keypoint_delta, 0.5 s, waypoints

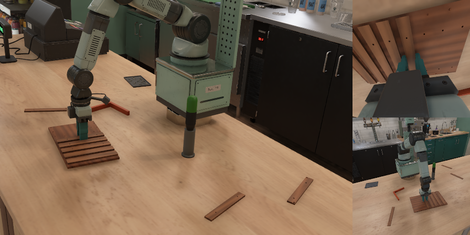R -301 710 1371, 0 100 0, -45 0 89, 23. Camera 736, 2 41 91, 100 -6 0

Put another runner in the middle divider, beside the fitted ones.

R500501500506500487493500514
